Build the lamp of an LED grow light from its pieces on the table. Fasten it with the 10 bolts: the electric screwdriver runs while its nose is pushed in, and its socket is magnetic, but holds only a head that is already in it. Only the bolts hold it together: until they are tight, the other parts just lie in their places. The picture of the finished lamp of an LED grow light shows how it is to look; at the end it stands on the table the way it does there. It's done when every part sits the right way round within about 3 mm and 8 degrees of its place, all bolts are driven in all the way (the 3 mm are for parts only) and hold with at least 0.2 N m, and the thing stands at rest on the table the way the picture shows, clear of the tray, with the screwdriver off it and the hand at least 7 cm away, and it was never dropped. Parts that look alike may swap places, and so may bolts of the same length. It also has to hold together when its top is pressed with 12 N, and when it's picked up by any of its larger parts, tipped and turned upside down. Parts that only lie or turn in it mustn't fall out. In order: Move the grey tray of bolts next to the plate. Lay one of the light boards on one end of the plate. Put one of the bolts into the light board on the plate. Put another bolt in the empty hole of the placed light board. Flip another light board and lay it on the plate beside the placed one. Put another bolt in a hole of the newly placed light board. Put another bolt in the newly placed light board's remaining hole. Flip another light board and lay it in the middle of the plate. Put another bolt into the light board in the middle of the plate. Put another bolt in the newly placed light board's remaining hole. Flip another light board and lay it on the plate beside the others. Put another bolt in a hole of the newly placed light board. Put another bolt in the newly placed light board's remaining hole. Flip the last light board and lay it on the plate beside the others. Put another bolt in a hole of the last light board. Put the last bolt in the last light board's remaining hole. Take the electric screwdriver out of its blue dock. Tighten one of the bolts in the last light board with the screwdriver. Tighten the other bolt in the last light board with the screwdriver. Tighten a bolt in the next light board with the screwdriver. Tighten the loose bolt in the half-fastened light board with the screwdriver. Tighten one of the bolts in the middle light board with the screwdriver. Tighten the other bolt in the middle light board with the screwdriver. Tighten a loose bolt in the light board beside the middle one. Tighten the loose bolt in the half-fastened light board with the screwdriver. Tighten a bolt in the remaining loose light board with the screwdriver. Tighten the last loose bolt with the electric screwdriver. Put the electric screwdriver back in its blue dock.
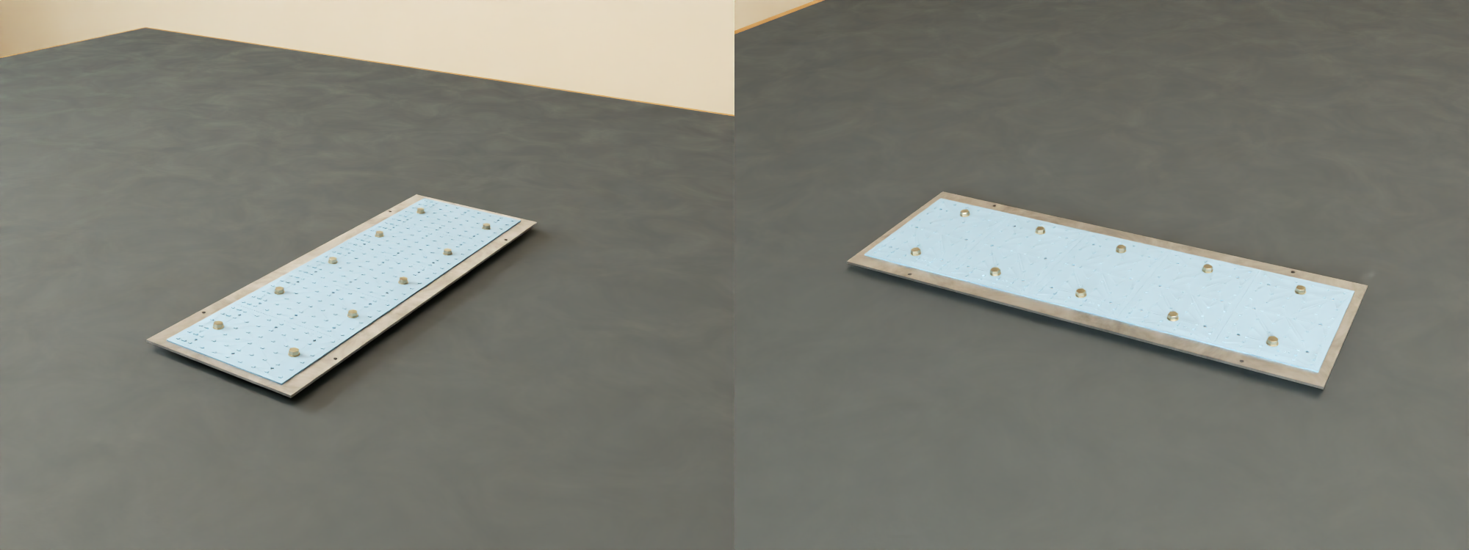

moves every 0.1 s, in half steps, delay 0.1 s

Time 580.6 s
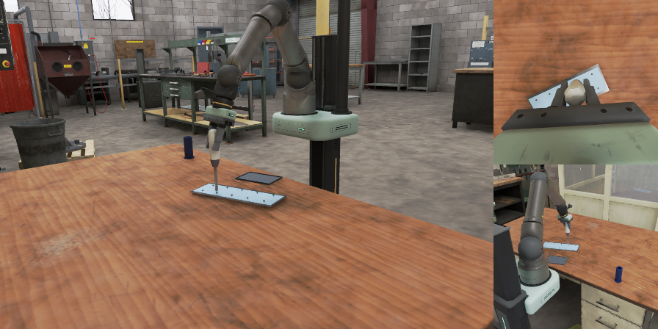C515 R471573568474595481439499579029e530464640

R501508503
R501506503
R501506503
R500508500
R500510500
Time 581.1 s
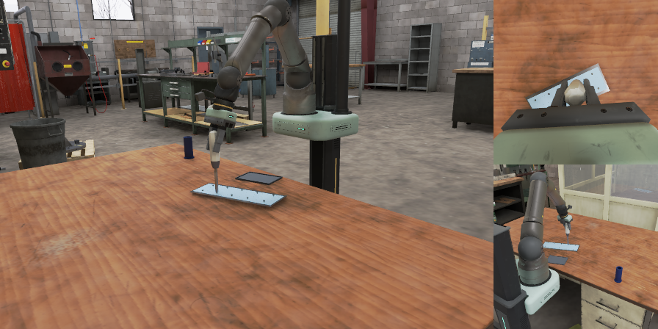C515 R472575568474595481439499579029e529465640

R500512500
R502512501
hold
R504512502
R504514502501500498500
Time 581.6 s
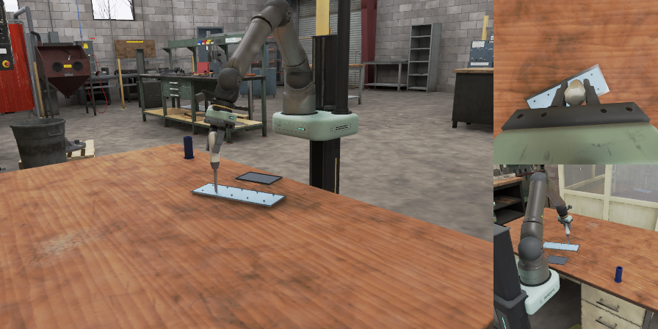C515 R471575568473594481439499579029e530465639

R503514499
R502514501
R502514501
hold
hold
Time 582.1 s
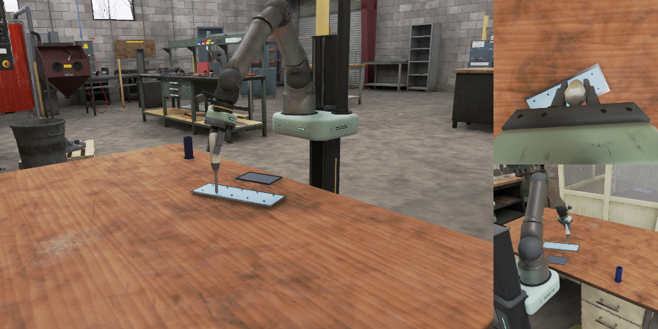C515 R472576568473594481439499579029e530466639

hold
hold
hold
hold
hold
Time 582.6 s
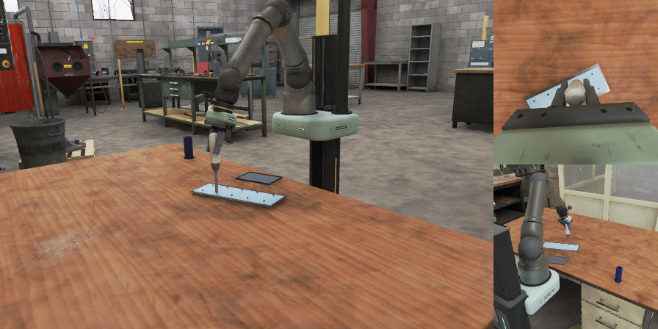C515 R472576568473594481439499579029e530466639

hold
hold
hold
hold
hold
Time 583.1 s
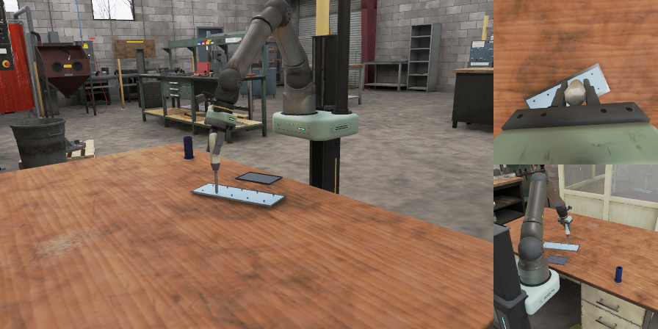C515 R472576568473594481439499579029e530466639

hold
hold
hold
hold
hold
